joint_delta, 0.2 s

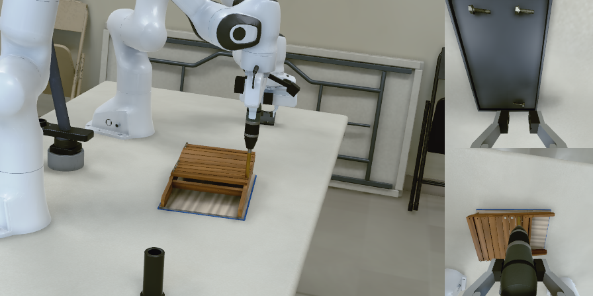R joints 14 11 23 119 -6 51 34, 522 -18 244, 0 0 -100, 11 -99 0, 37. L joints -50 25 10 138 -14 18 -110, 446 656 39, 0 0 -100, 99 14 0, 25. Camera 830 -1692 751, -21 92 -34, 97 25 8

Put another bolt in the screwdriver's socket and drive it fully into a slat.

R499498500501502499499465
